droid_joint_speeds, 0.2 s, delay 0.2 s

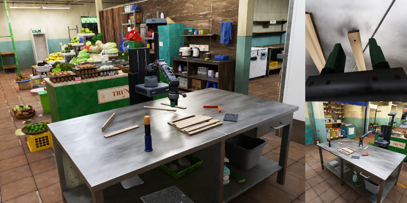R joints 15 66 49 0 64 135, 659 -157 814, 0 -1 -100, 51 -86 0, 48. Torso joints 455. Base. Camera 2202 -1342 1415, -81 51 -28, 54 84 -4

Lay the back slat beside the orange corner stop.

[0.02, -0.03, 0.14, 0.00, -0.12, -0.01, 0.57, 0.000, 0.000, 0.000, 0.00]
